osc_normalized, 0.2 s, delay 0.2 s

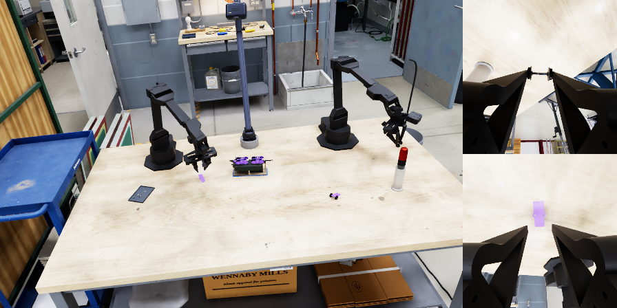R 296 -262 72, -30 -11 -95, 35 -94 0, 32. L 358 645 143, 12 27 -95, -63 76 14, 32. Camera 1719 -132 1003, -85 1 -52, 7 99 -9

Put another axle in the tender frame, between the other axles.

[-0.004, 0.002, -0.010, 0.000, 0.000, 0.000, 0.04, 0.153, -0.216, 0.079, -0.013, 0.035, -0.234, 0.11]
